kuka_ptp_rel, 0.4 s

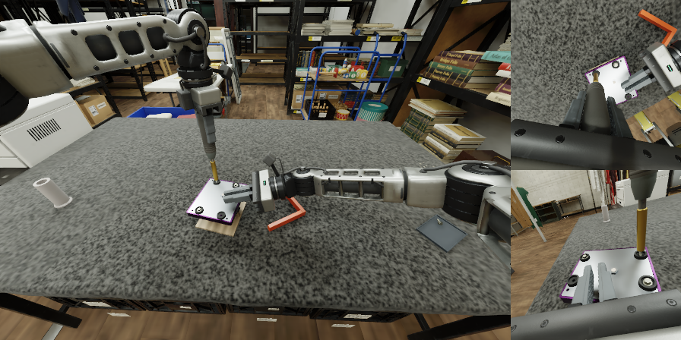R joints 75 32 -103 90 -4 29 -108, 449 61 108, 0 97 -24, 100 0 -1, 9. L joints 108 20 -97 67 -74 96 -7, 533 109 253, 0 0 -100, -81 -58 0, 32. Torso joints 345. Base. Camera 126 -2 468, 77 -2 -64, -3 -100 0

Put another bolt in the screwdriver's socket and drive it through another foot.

R: GRIP(9.6)
L: PTP_REL {A1 -0.19, A2 0.21, A3 -0.06, A4 0.47, A5 -0.12, A6 -0.27, A7 0.22}
L: GRIP(0.2)
